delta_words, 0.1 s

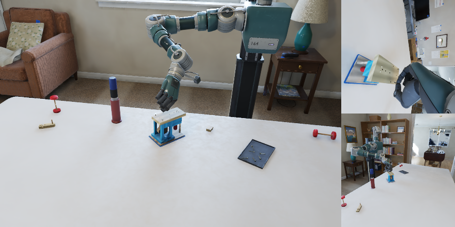R -35 541 941, -59 80 -10, 16 0 -99, 0, tips 17 41 106, 19 54 108, 6 43 71, -10 41 63, -22 40 57. Base. Camera 662, 1 51 86, 100 -1 0

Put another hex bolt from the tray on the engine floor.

R right 0 tipaway 0t500501499i500498499m500500500l500500500 B500500500
